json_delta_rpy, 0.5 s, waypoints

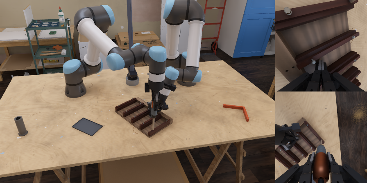R 592 7 967, 0 1 -100, 99 -17 -1, 30. L 443 40 793, 7 -39 -92, 15 -90 40, 0. Camera 1469 -268 1615, -83 18 -53, 20 98 1

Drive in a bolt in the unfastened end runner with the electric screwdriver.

{"right": {"position": {"x": -0.3, "y": -0.1, "z": -6.5}, "rotation": {"roll": 0.1, "pitch": 0.0, "yaw": 0.0}, "grip": 0.24}, "left": {"position": {"x": -1.1, "y": 1.0, "z": -5.9}, "rotation": {"roll": 0.2, "pitch": 0.3, "yaw": 0.0}}}
